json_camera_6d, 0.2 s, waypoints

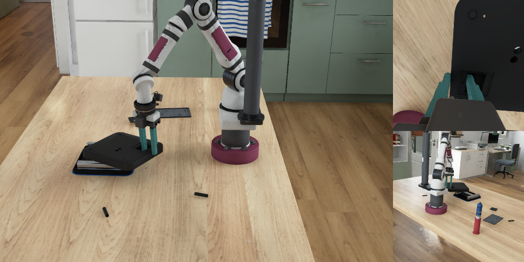R -153 59 1812, 4 87 48, -86 -22 47, 29. Camera 893, 1 -91 -41
{"arm": {"position": [-0.153, 0.059, 1.812], "rotation": [-0.516, 0.434, -0.739, -0.856, -0.217, 0.470], "gripper": 0.029}}

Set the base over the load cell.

{"arm": {"position": [-0.164, 0.052, 1.832], "rotation": [-0.456, 0.454, -0.766, -0.890, -0.198, 0.412], "gripper": 0.000}}
